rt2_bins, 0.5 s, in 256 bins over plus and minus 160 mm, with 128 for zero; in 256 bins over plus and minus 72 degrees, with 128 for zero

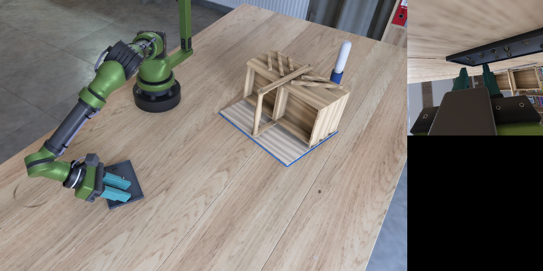R 217 -387 791, 57 55 -62, -69 72 0, 30. Camera 708 -728 1533, -41 59 -69, 82 57 1

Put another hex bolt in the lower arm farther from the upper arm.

0 127 128 125 128 128 128 222
